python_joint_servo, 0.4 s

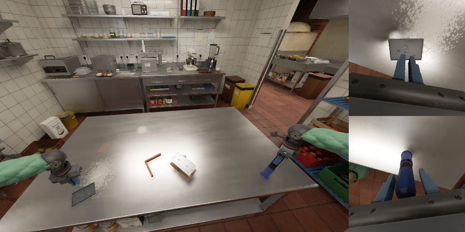R joints 72 100 -94 118 83 -70 -12, 472 -663 936, -1 0 -100, 51 -86 0, 52. L joints 91 83 -120 124 73 -66 58, 522 485 868, 0 0 -100, 23 -97 0, 8. Torso joints 758. Camera 145 -12 1534, 81 -10 -58, -13 -99 0
right.servo_j([1.264, 1.744, -1.635, 2.055, 1.441, -1.223, -0.204])
right.gripper.move(0.052)
left.servo_j([1.589, 1.449, -2.096, 2.158, 1.273, -1.147, 1.005])
left.gripper.move(0.008)
torso.move(0.758)

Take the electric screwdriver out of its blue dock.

right.servo_j([1.253, 1.738, -1.643, 2.051, 1.432, -1.204, -0.200])
left.gripper.move(0.009)
